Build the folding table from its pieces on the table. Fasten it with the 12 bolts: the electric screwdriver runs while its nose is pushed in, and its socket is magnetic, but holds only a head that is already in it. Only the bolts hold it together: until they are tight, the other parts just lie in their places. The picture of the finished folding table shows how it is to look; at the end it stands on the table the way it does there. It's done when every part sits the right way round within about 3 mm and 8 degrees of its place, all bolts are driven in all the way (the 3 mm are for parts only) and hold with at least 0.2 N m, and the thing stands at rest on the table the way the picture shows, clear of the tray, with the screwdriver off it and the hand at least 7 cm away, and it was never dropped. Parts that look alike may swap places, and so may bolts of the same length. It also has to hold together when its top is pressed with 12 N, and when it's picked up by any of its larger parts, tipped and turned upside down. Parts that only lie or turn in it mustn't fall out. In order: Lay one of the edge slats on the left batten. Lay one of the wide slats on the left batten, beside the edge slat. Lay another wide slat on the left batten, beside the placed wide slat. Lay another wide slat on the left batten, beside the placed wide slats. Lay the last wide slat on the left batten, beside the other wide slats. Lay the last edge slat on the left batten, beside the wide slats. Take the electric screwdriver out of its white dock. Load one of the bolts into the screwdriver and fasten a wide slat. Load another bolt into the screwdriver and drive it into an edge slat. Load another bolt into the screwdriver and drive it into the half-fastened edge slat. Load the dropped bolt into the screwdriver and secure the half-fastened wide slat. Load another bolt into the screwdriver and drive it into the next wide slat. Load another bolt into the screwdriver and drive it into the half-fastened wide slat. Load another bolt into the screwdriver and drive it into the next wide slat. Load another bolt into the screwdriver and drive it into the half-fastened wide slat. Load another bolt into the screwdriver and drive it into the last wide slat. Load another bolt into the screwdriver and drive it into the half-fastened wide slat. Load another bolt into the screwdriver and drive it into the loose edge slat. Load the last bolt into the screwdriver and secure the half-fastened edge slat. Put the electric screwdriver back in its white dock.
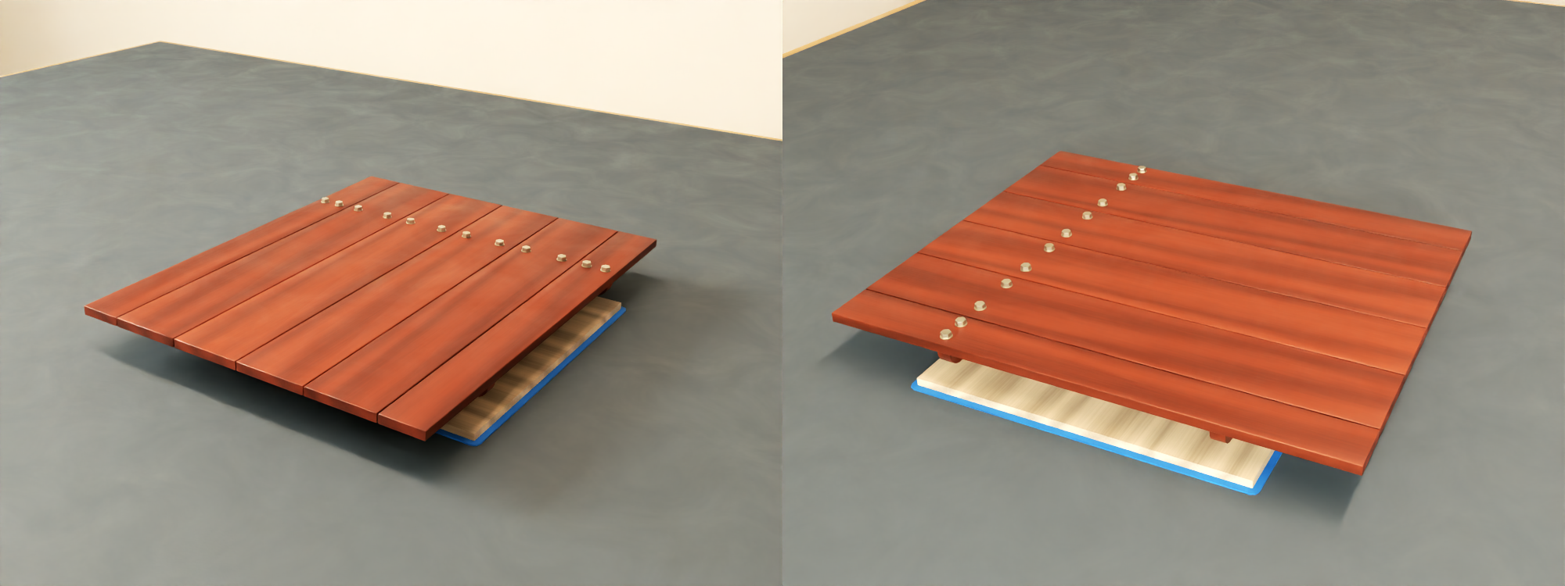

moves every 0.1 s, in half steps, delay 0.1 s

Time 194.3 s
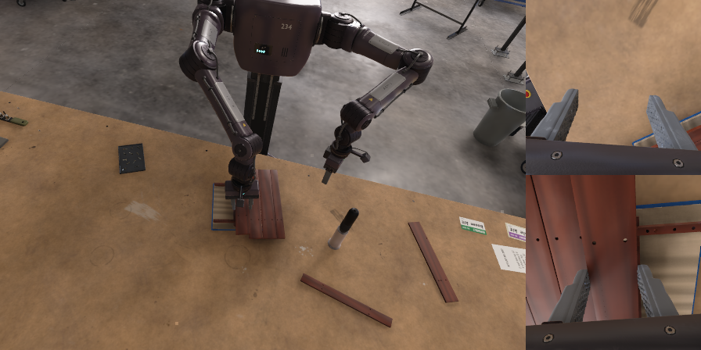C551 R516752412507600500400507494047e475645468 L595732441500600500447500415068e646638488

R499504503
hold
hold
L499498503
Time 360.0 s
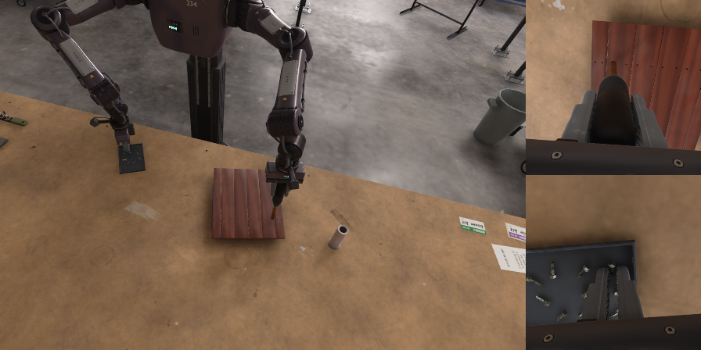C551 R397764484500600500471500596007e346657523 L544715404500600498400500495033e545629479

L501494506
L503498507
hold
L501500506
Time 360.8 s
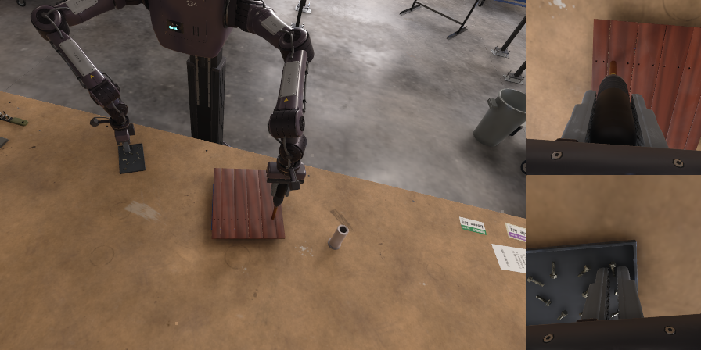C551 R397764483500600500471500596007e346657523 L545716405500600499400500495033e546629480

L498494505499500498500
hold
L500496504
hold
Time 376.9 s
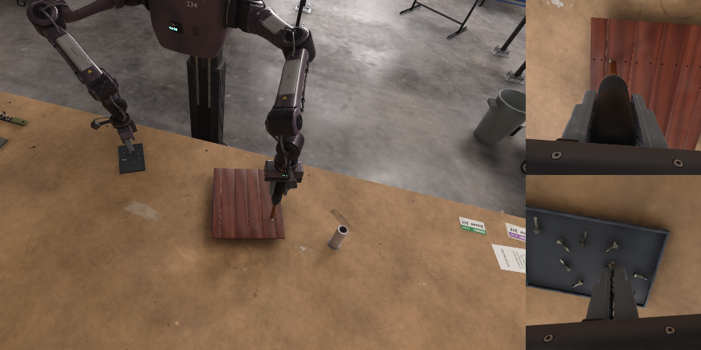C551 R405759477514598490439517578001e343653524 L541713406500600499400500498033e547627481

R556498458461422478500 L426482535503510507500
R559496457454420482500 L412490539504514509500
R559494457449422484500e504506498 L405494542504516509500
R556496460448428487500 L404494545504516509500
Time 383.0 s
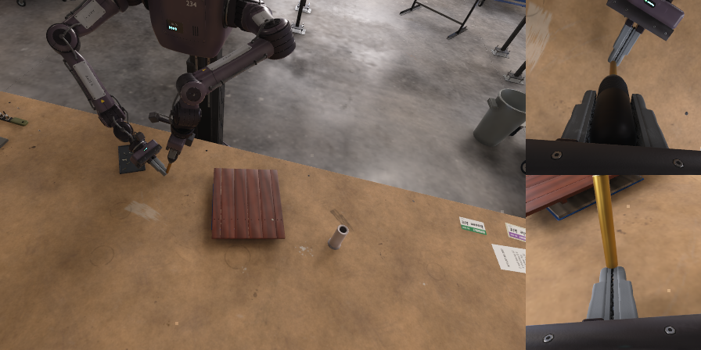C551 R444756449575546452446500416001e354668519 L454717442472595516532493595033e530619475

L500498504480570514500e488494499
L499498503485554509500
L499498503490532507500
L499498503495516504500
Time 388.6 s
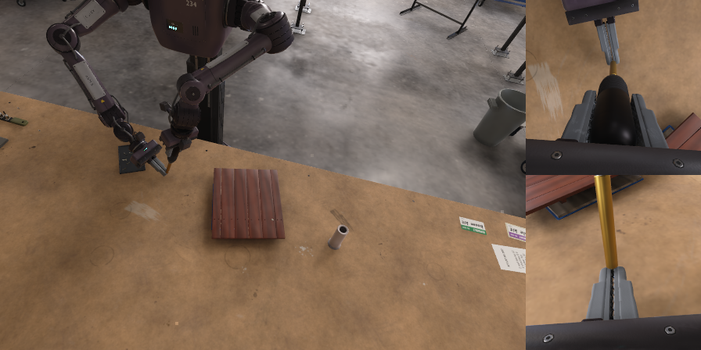C551 R444756449574547452446499416001e354668519 L454717442472595517574510567033e528617475

hold
hold
R497498504 L503494501
R494494505 L504488500
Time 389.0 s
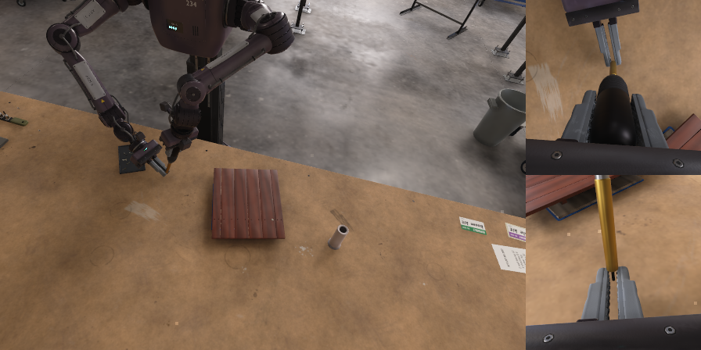C551 R444755449575546452446500416007e354668519 L454717442472594517573510567033e528617475

R489488510 L510482498500496500500
R481478516502500504500 L522476494501488497500
R471474523505498511506 L536476487504478494500
R455478532511496524500e465450514 L551482481507468490500
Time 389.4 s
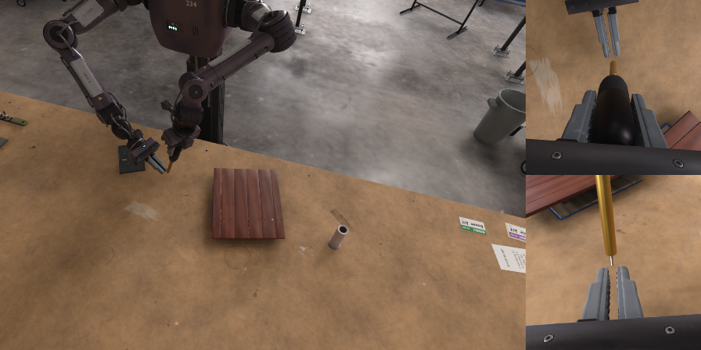C551 R439751451573550453447499416007e350662521 L459713440473595516567507574033e532616477

R439492544520496537500e464442517 L563490475507456488500
R428504554526494552500e475438507 L575494471508448485500e529516504
R419512562531490561500e489444496 L581496471510442484500
R410516567533488566500 L584496472510440484500
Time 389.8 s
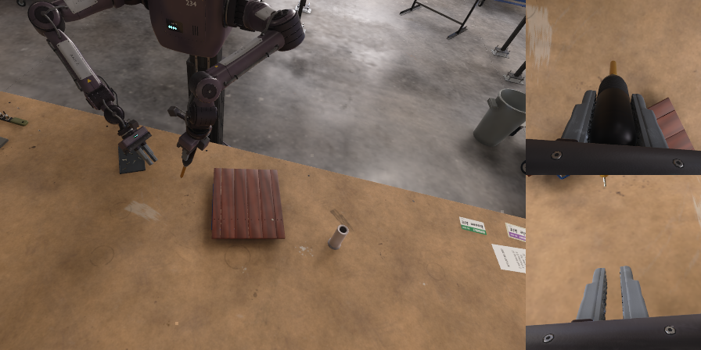C551 R426751461555576465450496413013e343649524 L472712435477596513539497592033e539618479

R403516567536490567500 L583496470508440485500
R406512564536490563500e537470456 L580496469507440486500
R422508554532490554500 L577496471507442486500
R445506539522494538500 L575492471505444487500
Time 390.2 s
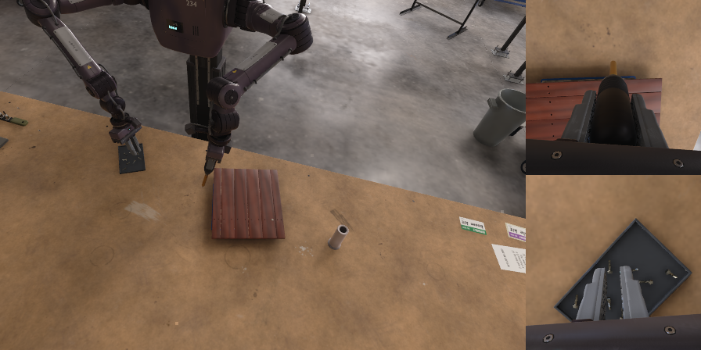C551 R406755475515599491459498409013e349641517 L491711427482598510493489599033e544619481

R468504522513496523500 L576492473504444489500
R486502513507498510500 L578492472504442489500
R496500506502500504500 L579492472503440488500
L579492470503438488500
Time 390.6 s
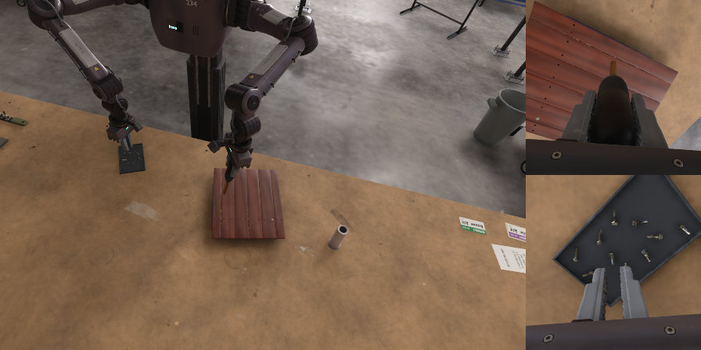C551 R400755479500600500462500408013e352640514 L511710419489599506444489582033e548621482

L577494471501438488500e492504497
L577496471499440489500
L579494470500440491500
L578492472498438492500
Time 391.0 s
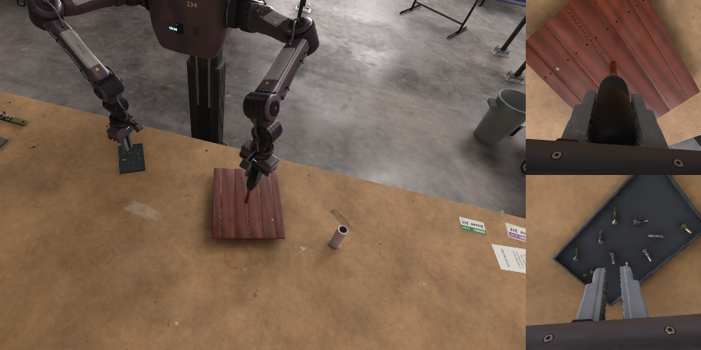C551 R400756479500600500462500408013e352641514 L527710413494600503415493551033e548623482

L574496474498440490500
L570496476497446493500
R499498503 L559500479497454495500
L543504484497464495500
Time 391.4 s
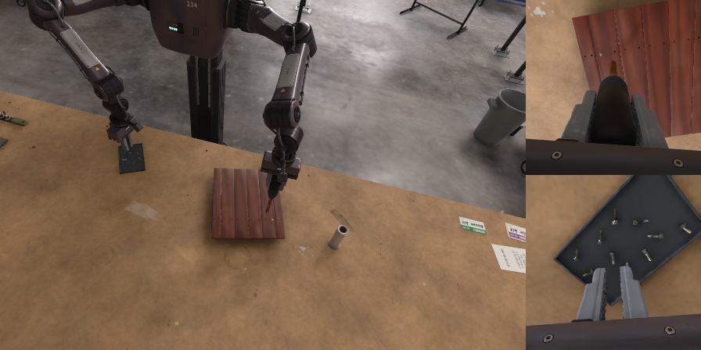C551 R400755479500600500462500408013e352641514 L545710405499600500400499505033e546627480

L527508492498478496500
L513508499499490498500
L502504504
hold
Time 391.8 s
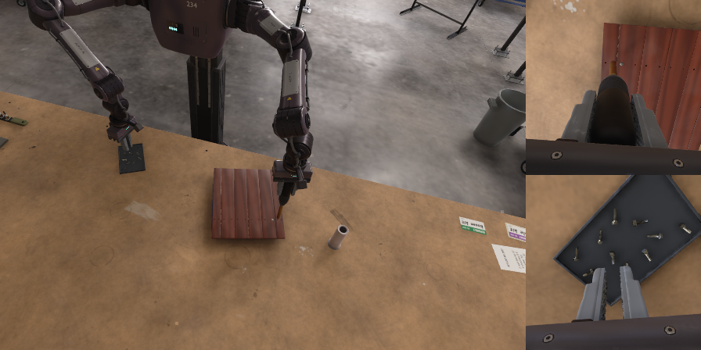C551 R400755479500600500462500408013e352641514 L549713403500600499400500495033e544629479

L499496507
hold
hold
hold
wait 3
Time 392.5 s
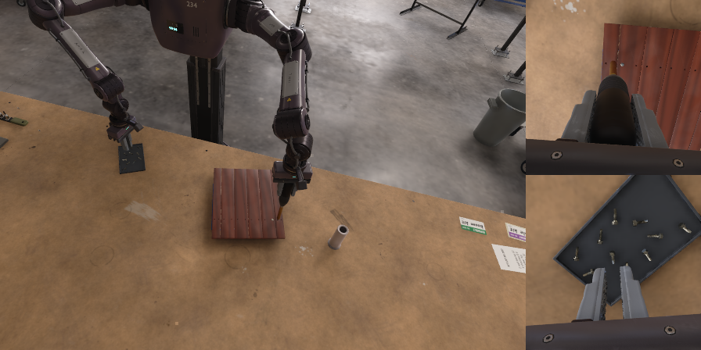C551 R400755479500600500462500408013e352641514 L549713403501600499400501495033e544629479

hold
hold
hold
hold
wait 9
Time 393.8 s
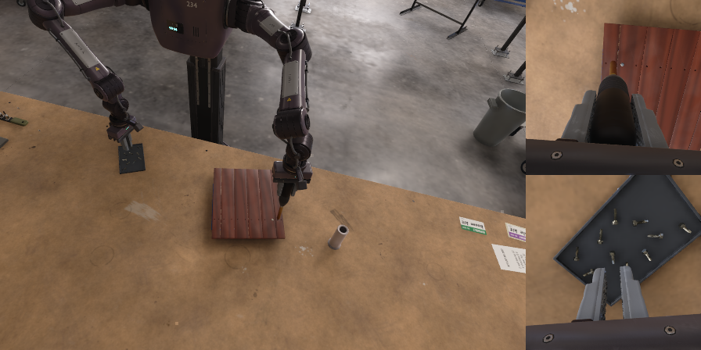C551 R400755479500600500462500408013e352641514 L549713403501600499400501495033e544629479

hold
hold
hold
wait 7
R499500503
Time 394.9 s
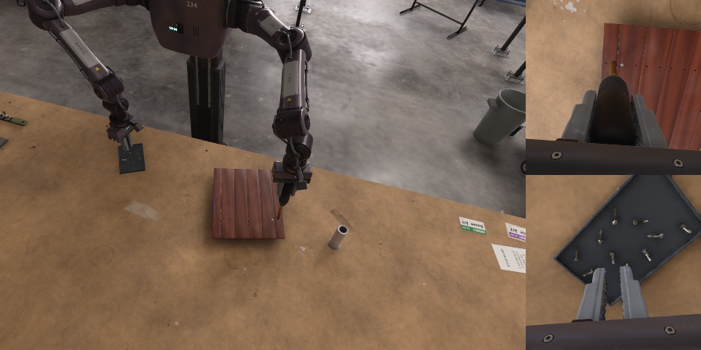C551 R400755479500600500462500408013e352641514 L549713403501600499400501495033e544629479

R501506502 L496498511
R503512501 L495500513
R505518502 L498500510
R504522500 L499500507
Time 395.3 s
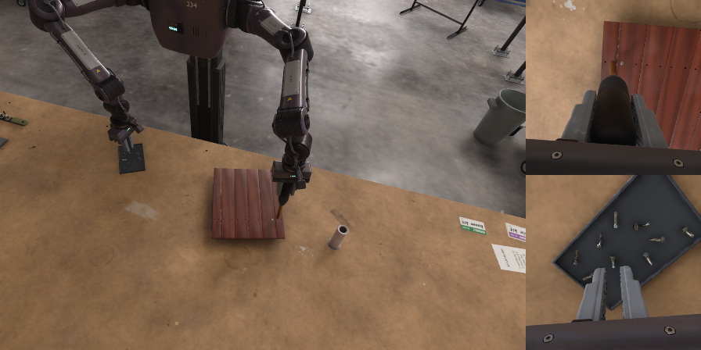C551 R401759479500600500462500408013e353643513 L549714404501600499400500495033e545629479

R502522499 L499500507
R501518502 L499500507
R499514503 L499500507
R499508503 L499500507
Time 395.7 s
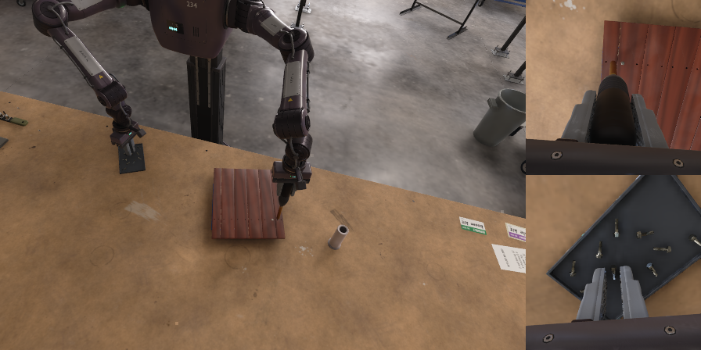C551 R402763478500600500462500408013e354646512 L549714405501600499400500495033e546629480

R499504503
R499502503 L498500505
hold
hold
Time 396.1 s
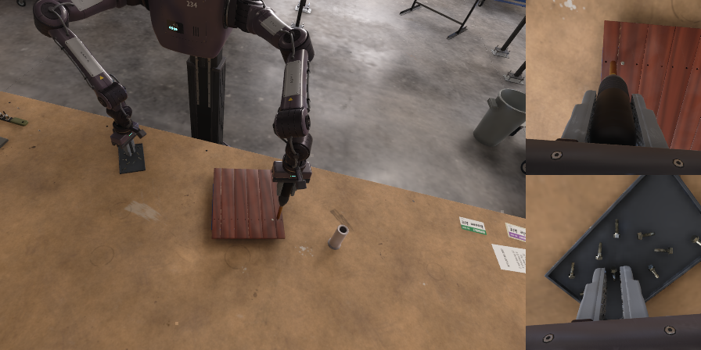C551 R402763478500600500462500408013e355646512 L549714405501600499400500495033e546629480

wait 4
L498498505
L498494505
L496492506
L496490506
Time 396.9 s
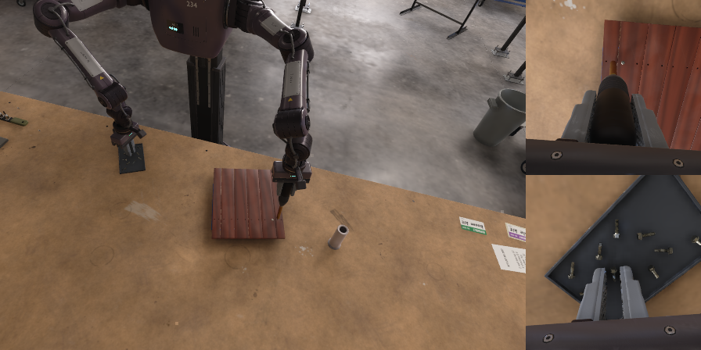C551 R402763478500600500462500408013e355646512 L549714405501600499400501495033e546629480

L495492509e497492499
L497496508
R499502503 L498498505
L500500504
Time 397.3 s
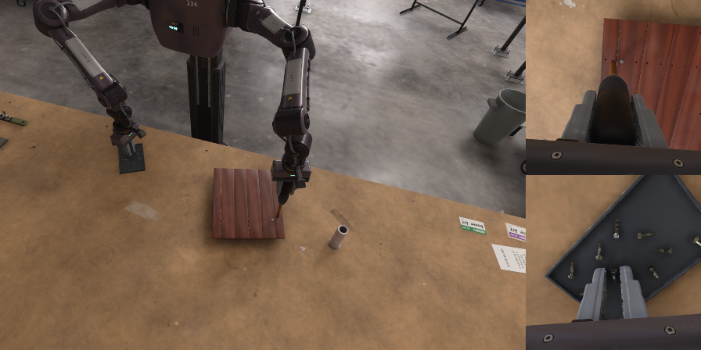C551 R402763478500600500462500408013e355646511 L549714405501600499400500495033e547628480

L497500504
hold
hold
hold
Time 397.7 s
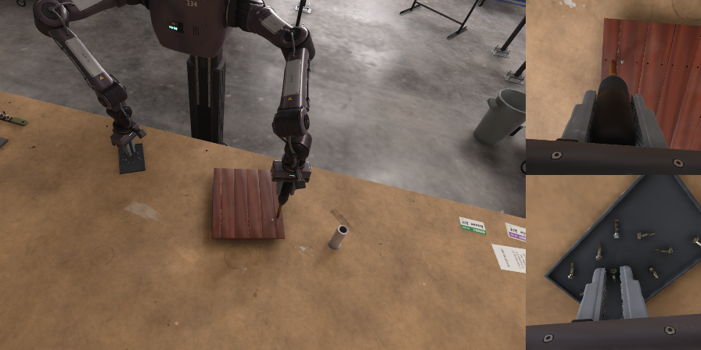C551 R402763478500600500462500408013e355646511 L549714405501600499400501495033e546628480

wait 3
L498498505
L498494505
L499492507
L497492504
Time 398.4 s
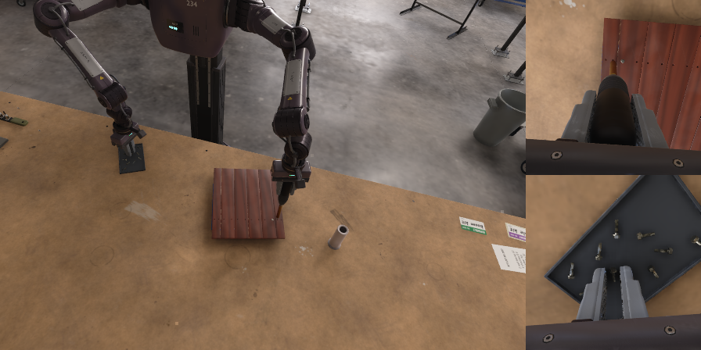C551 R402763478500600500462500408013e355646511 L549714406501600499400501495033e547628480

hold
L497496504
L499498503
L499500503
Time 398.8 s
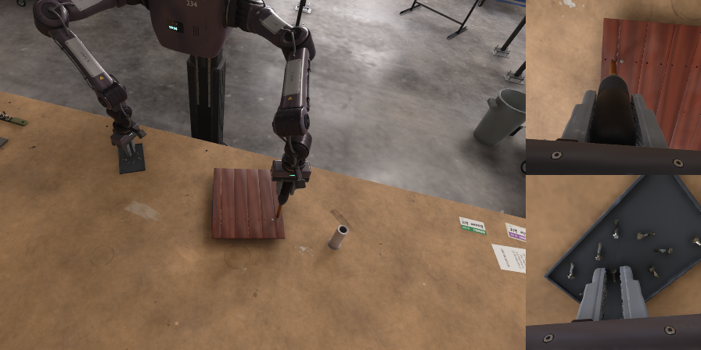C551 R402763478500600500462500408013e355646511 L549714405501600499400500495033e547628480

L498500505
L498500505
hold
hold
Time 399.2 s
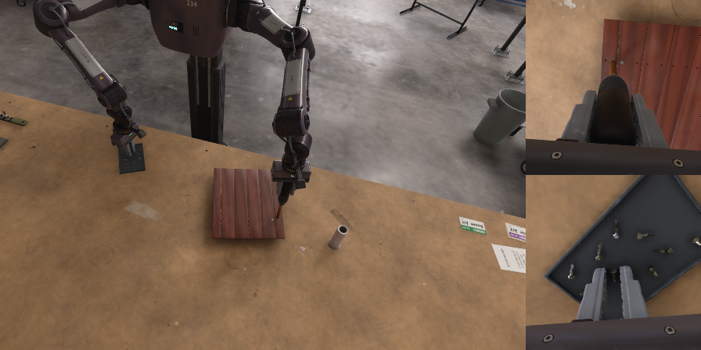C551 R402763478500600500462500408013e355646511 L549714405501600499400501495033e546628480

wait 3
L498498505
L499494507
L499492507
L497490504
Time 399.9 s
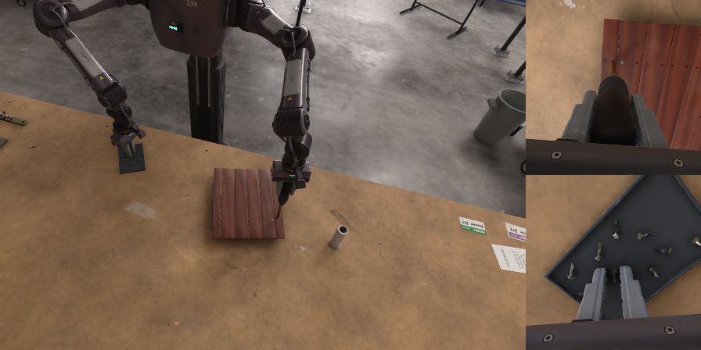C551 R402763478500600500462500408013e355646511 L549714406501600499400501495033e547628480

hold
L498494501
L499498503
L498502505
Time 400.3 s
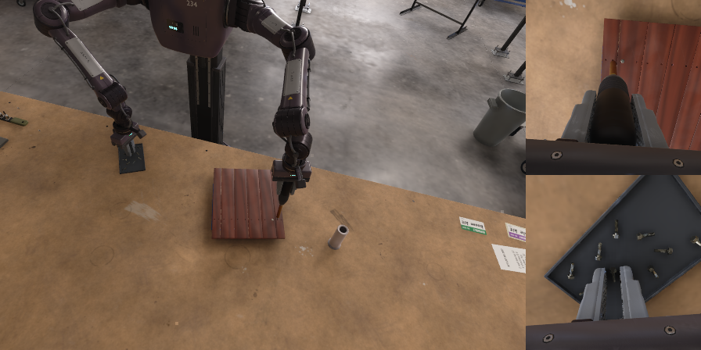C551 R402763478500600500462500408013e355646511 L549714405501600499400501495033e546628480

L496502506
L498500505
hold
hold
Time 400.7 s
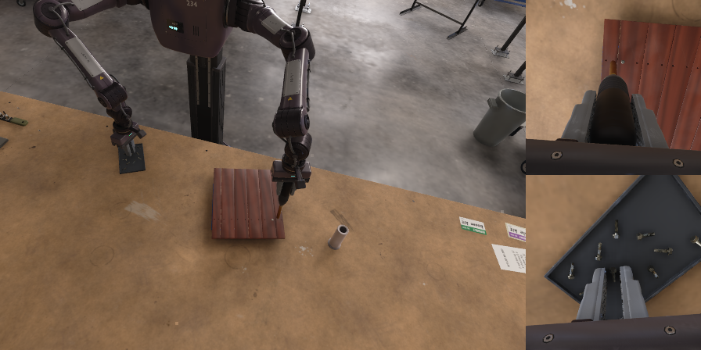C551 R402763478500600500462500408013e355646511 L549714405501600499400501495033e546629480

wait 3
L498498505
L499494507
L499492507
L497490504
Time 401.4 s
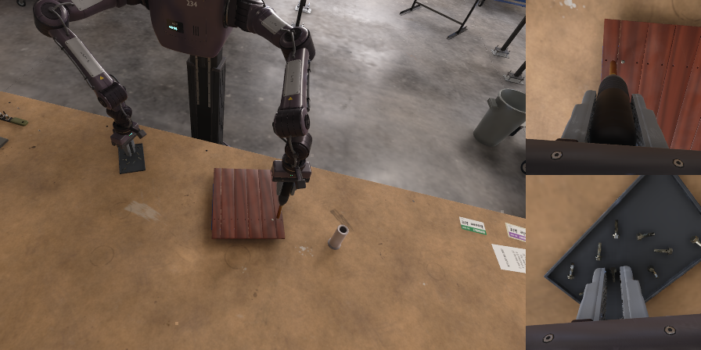C551 R402763478500600500462500408013e355646511 L549714406501600499400501495033e547628480

L495492503
L495496504
L497498504
L498498505
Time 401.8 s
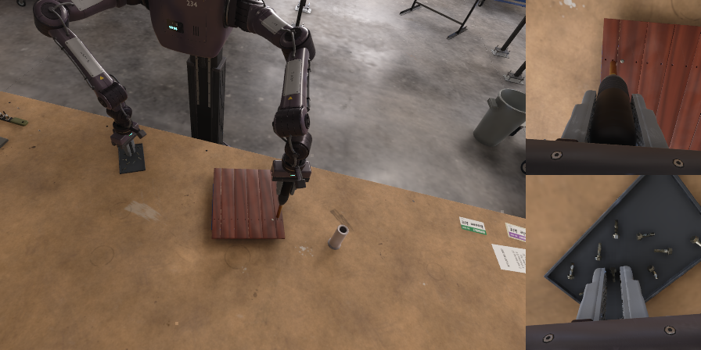C551 R402763478500600500462500408013e355646511 L549714405501600499400501495033e547628480

L498498505
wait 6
L498498505
L498500505
L497502504
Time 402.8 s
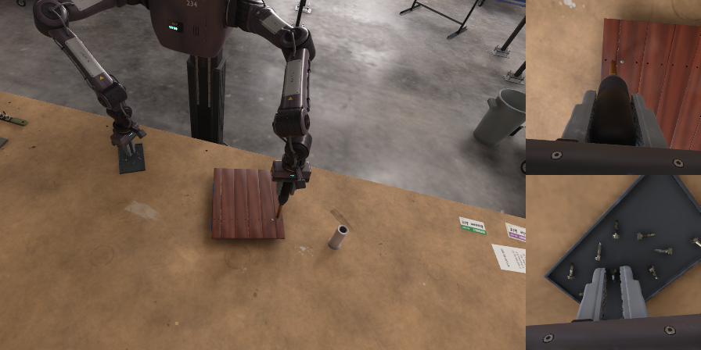C551 R402763478500600500462500408013e355646511 L549714405501600499400501495033e547628480

hold
hold
L498502505
L500502504
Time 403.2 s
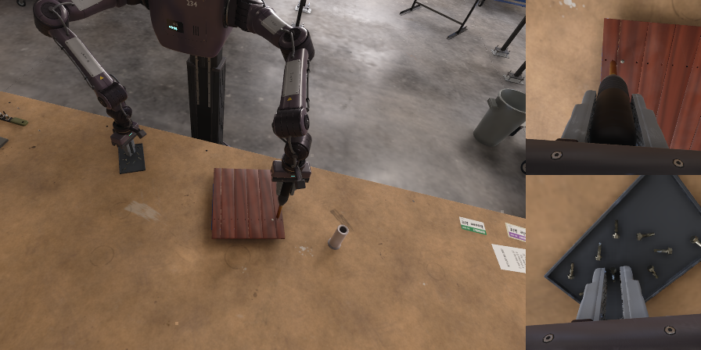C551 R402763478500600500462500408013e355646511 L549715405501600499400501495033e546629480

L499500503
L497500504
L496502506
hold
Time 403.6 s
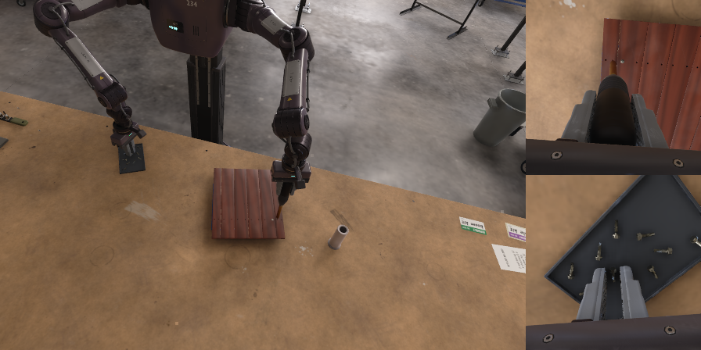C551 R402763478500600500462500408013e355646511 L549715405501600499400501495033e547629480

L498500505
hold
L497500504
hold
L496502506
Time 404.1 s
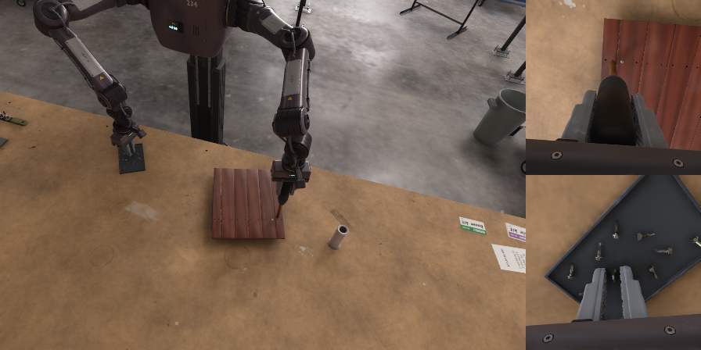C551 R402763478500600500462500408013e355646511 L549714405501600499400501495033e546629480

L497502508
L499500507
L500500504
L500500504500500500500
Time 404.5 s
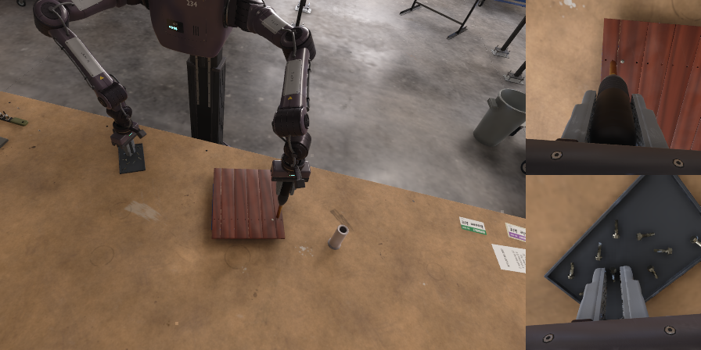C551 R402763478500600500462500408013e355646511 L549714405501600499400501495033e547629480

L498502505
hold
hold
L500500504
L503500505
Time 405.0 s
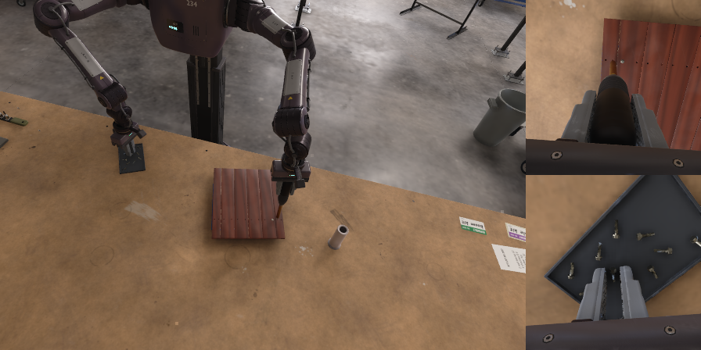C551 R402763478500600500462500408013e355646511 L549714406501600498400501495033e547628480

L504500503
hold
L503502501
L500502500
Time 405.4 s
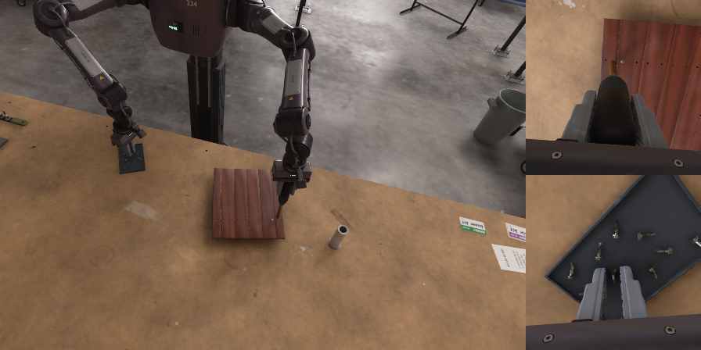C551 R402763478500600500462500408013e355646511 L549714405500600499400500495033e547629480

L498500501
L499500503
hold
hold
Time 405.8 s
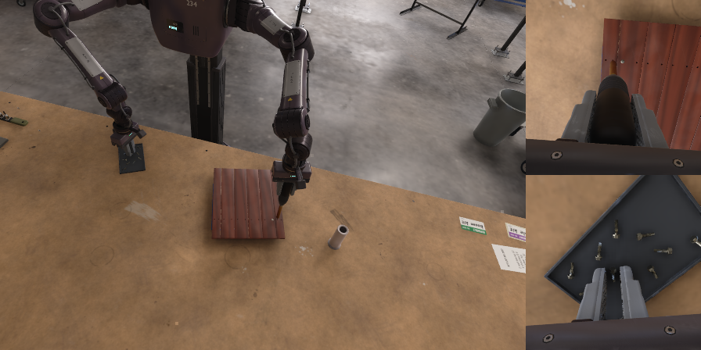C551 R402763478500600500462500408013e355646511 L549715405500600499400500495033e546629480

hold
hold
L498500501
L496500500
hold
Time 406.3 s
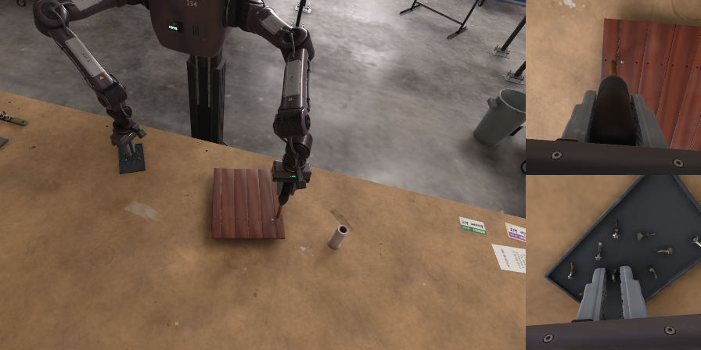C551 R402763478500600500462500408013e355646511 L549714405501600499400501495033e546629479

L496500502
L495500503
hold
L495498504
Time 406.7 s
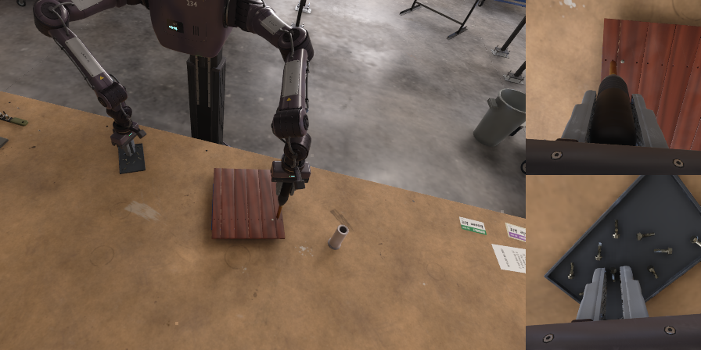C551 R402763478500600500462500408013e355646511 L548715405502600499400502495033e546629479

L496498506
L496500506
L498500505
L499500507
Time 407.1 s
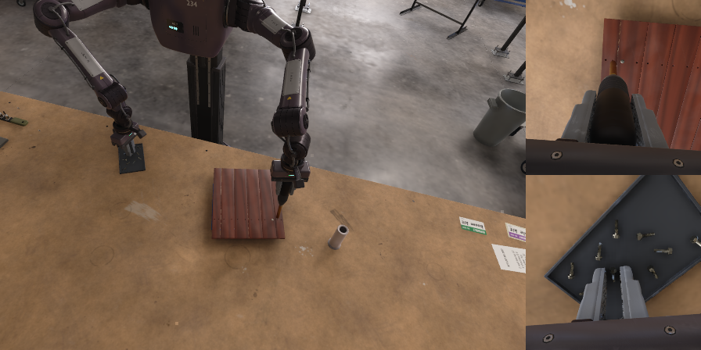C551 R402763478500600500462500408013e355646511 L548714406502600498400502495033e547628480

L500500509
L501500506
L503500505
L502500508
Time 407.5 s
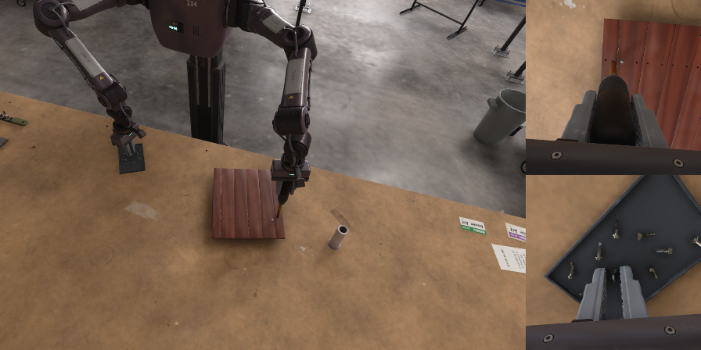C551 R402763478500600500462500408013e355646511 L549714406501600498400501495033e548628481

L501500506
L503500505
L504500505
L504500503
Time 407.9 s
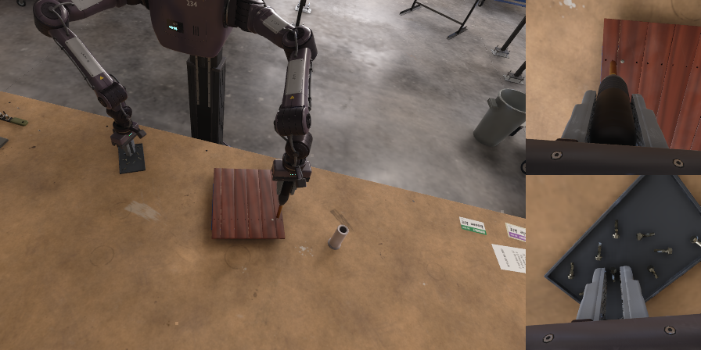C551 R402763478500600500462500408013e355646511 L549714406500600498400500495033e548629481

hold
L497502504
L498500505
hold
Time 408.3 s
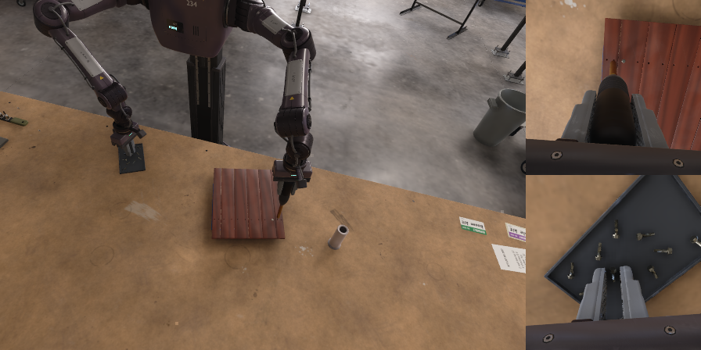C551 R402763478500600500462500408013e355646511 L549714406501600498400500495033e548629481

L500500504
hold
L499500503
L499500498
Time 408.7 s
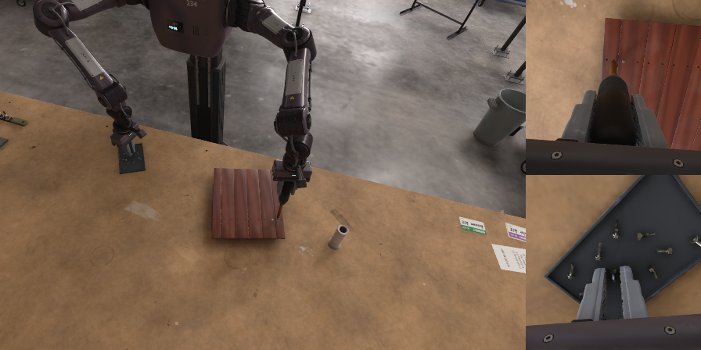C551 R402763478500600500462500408013e355646511 L549714406500600498400500495033e548629481

L499500498
L499500498
L497500499
L496500502
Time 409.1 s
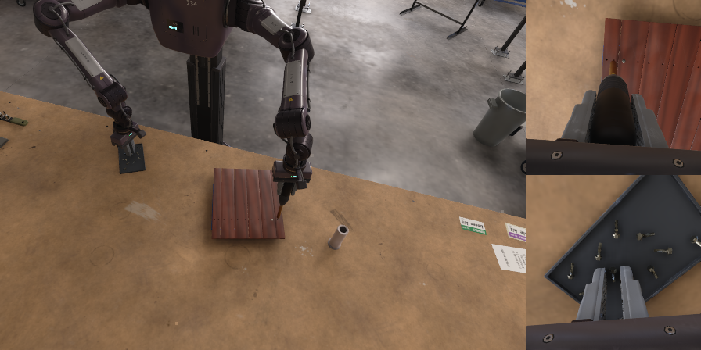C551 R402763478500600500462500408013e355646511 L549715405500600500400500495033e545629479

hold
L498498501
hold
hold
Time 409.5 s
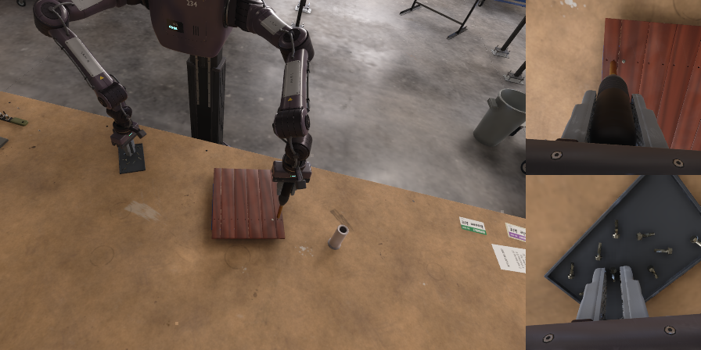C551 R402763478500600500462500408013e355646511 L549714405501600499400501495033e546629479

L497500499
L496498495
hold
L496500502
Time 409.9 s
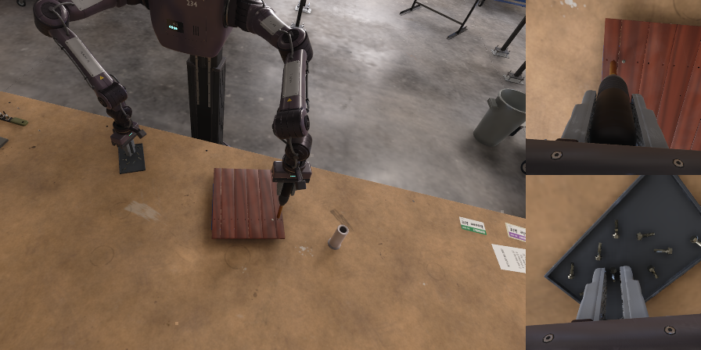C551 R402763478500600500462500408013e355646511 L549714405501600500400501495033e545629479

L498498505
L498494505
L497496504
L497498504
